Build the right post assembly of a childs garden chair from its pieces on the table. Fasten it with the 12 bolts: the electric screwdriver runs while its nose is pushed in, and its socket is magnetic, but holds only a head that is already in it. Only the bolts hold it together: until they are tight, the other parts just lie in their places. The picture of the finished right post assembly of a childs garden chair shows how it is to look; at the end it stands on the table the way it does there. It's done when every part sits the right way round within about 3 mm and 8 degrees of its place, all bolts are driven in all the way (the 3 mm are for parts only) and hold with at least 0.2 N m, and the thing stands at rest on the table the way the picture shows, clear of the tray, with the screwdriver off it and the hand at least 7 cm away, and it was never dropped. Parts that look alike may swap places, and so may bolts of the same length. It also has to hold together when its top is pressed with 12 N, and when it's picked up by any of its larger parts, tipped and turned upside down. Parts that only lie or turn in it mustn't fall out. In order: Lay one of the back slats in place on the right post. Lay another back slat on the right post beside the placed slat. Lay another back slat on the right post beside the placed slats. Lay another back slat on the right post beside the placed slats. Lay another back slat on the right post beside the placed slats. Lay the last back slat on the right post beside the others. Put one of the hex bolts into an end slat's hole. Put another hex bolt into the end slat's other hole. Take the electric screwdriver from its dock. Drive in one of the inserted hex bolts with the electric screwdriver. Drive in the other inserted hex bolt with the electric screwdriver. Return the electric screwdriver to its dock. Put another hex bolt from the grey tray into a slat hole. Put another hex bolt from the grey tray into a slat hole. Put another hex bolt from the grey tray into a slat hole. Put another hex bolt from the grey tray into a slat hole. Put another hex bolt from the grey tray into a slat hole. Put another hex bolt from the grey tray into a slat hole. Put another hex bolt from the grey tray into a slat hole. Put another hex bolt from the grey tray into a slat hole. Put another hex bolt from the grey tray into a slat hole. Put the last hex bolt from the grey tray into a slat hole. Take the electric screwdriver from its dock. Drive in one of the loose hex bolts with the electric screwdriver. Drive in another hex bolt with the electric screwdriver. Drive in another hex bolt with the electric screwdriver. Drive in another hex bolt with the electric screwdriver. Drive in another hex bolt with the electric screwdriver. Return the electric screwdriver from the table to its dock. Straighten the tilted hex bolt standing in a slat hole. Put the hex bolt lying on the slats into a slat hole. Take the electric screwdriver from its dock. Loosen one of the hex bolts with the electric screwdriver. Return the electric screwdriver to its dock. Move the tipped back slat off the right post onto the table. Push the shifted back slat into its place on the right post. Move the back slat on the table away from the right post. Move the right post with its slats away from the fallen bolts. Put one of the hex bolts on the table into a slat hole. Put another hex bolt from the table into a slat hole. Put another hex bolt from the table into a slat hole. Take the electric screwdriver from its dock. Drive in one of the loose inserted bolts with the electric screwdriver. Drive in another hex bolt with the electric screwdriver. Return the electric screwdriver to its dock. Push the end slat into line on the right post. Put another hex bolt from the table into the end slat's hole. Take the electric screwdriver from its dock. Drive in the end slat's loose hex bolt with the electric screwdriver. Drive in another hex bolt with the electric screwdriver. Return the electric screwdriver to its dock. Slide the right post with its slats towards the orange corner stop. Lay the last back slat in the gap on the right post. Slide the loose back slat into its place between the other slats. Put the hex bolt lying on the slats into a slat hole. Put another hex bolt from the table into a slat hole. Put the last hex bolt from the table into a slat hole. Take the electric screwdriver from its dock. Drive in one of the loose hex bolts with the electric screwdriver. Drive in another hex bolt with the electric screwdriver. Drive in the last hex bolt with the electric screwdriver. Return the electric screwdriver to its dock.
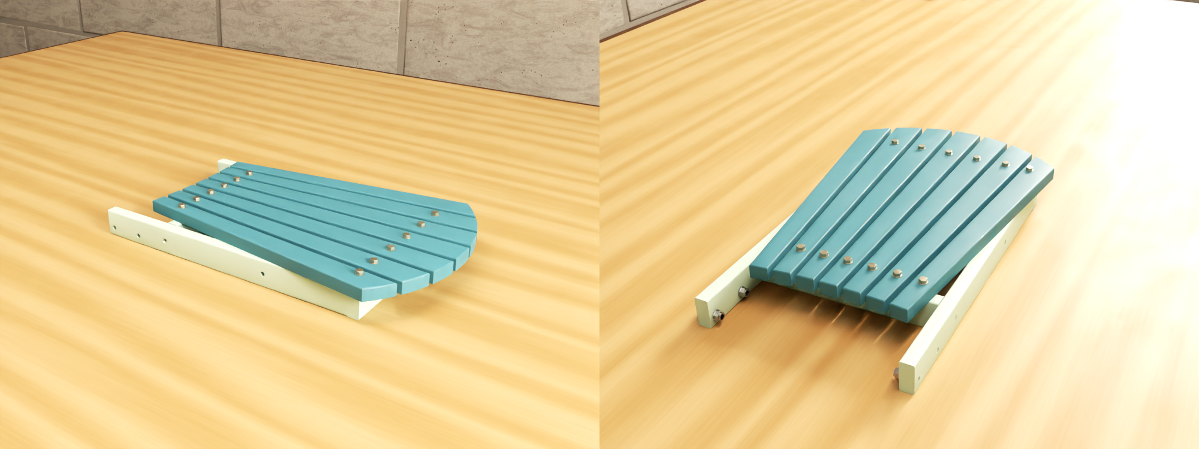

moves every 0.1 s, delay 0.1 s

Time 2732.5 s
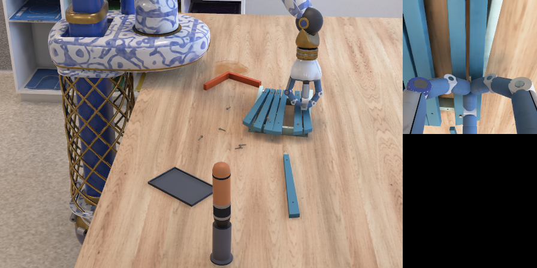C529 R573717679498599486582494443000t500493632i507504633m493504632e525604730

hold
R500501500
Rt500503498i496497497m501499500
Rt500501500i499500500m501500500
Rt500499500i501500500m499500500
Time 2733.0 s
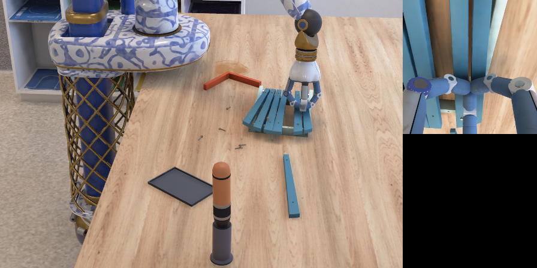C529 R573718679498599486582494443000t500493633i508504633m492504633e525605729

Rt500498500i502501500m498501500
Rt500497500
Rt500495500i504502500m496502500
Rt500495500i503502500m497502500
hold
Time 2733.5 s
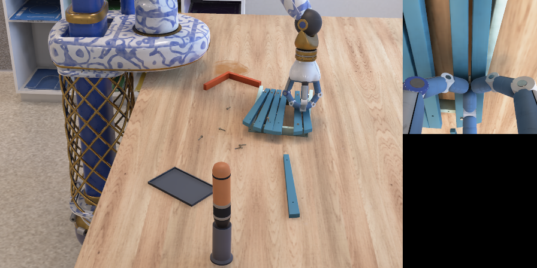C529 R573718679498599486582494443008t500488633i510506633m490506632e525605729

hold
Ri501501500
R500500500503500499500
R500500500510500498500
R500499500514500498500
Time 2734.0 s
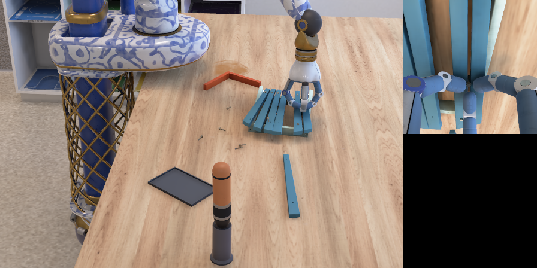C529 R573718679499600492582496443012t500486633i512507633m488507633e524606726

hold
R500500501504500499500
hold
hold
hold
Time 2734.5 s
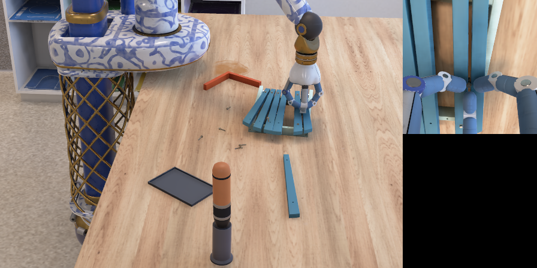C529 R573718680500600501582500443012t500486633i512507633m488507633e522607722

hold
R500500500
R500501500
hold
R500501500
R500501500
R500501500
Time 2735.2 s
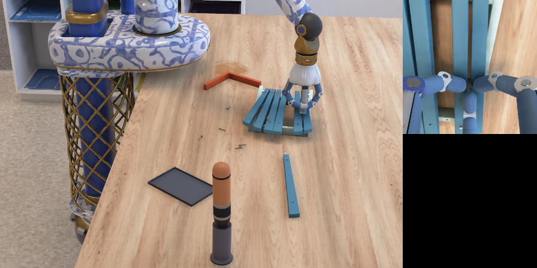C529 R573718680500600501582500443012t500486633i512507633m488507633e522608722

R500501500
R500501500
R500501500
R500501500
hold
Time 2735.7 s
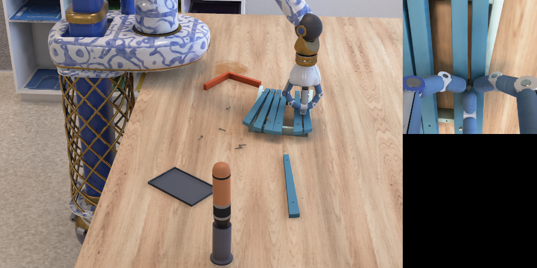C529 R573719680500600501582500443012t500486633i512507633m488507633e522608722

R500500500
hold
hold
hold
hold
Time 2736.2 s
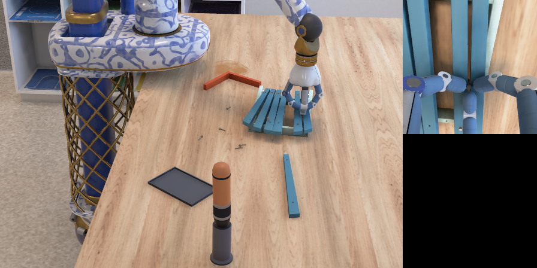C529 R573719680500600501582500443012t500486633i512507633m488507633e522608722

hold
hold
hold
hold
hold
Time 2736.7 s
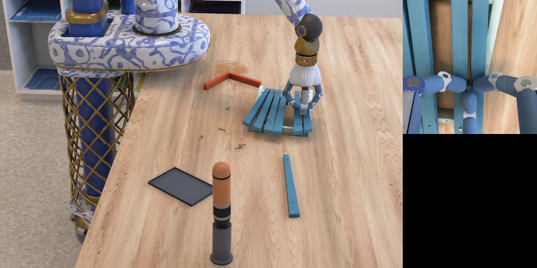C529 R573719680500600501582500443012t500486633i512507633m488507633e522608722

hold
hold
hold
hold
hold
